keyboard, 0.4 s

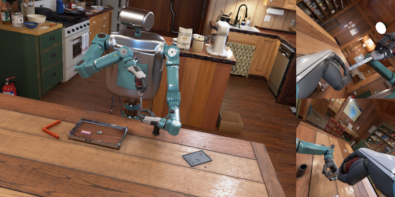R 28 590 1309, 13 99 -9, 63 -15 -76, 25, tips 15 25 124, 24 66 125, 7 66 124. L 43 714 1305, -59 -21 78, 80 -10 59, 0, tips 18 -39 106, 19 -51 107, 7 -45 63. Base. Camera 911, 5 44 90, 99 -12 0

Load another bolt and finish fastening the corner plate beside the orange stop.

R> x15 L> d1 w1 k1 e7 l2
